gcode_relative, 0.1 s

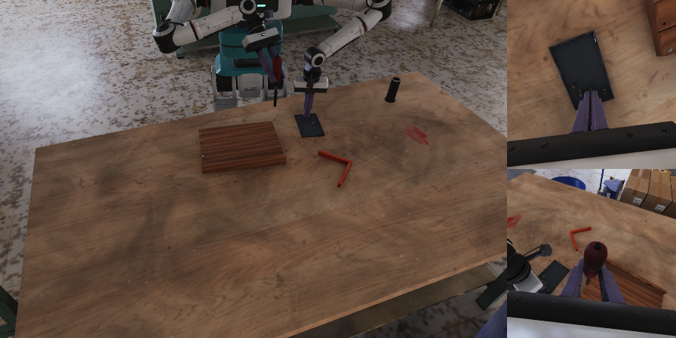R 467 62 1024, 61 35 -71, 50 -87 0, 29. L 370 213 788, 0 0 -100, -14 -99 0, 2. Base. Camera 1592 -123 1693, -71 6 -70, 9 100 0

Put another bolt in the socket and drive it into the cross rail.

T1 G91 G1 X0.0 Y0.0 Z0.0 A0.0 B0.0 C0.0 S1.0
T2 G91 G1 X0.0 Y0.0 Z3.0 A0.0 B0.0 C0.0 S5.4
